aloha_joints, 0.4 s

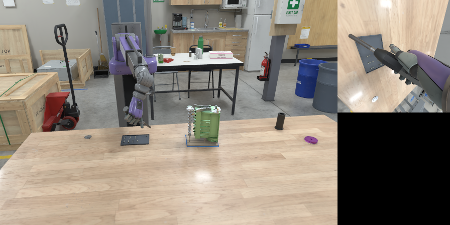R joints -12 82 197 -29 -72 -17, 739 44 120, -26 -67 -69, 82 22 -52, 0, tips 65 96 79, 21 43 88, 5 34 81, -11 30 76, -27 37 72. Torso joints 679. Base. Camera 1829 171 659, -91 7 -42, 8 100 -1
[-0.215, 1.433, 0.197, -0.501, -1.253, -0.291, 0.00, 0.065, 0.096, 0.079, 0.021, 0.043, 0.088, 0.005, 0.034, 0.081, -0.011, 0.030, 0.076, -0.027, 0.037, 0.072, 0.679, 0.000, 0.000, 0.000]

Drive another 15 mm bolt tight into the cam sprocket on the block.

[-0.087, 1.412, 0.252, -0.212, -1.237, -0.582, 0.00, 0.064, 0.095, 0.080, 0.021, 0.041, 0.083, 0.005, 0.033, 0.076, -0.011, 0.030, 0.072, -0.027, 0.038, 0.071, 0.679, 0.000, 0.000, 0.000]
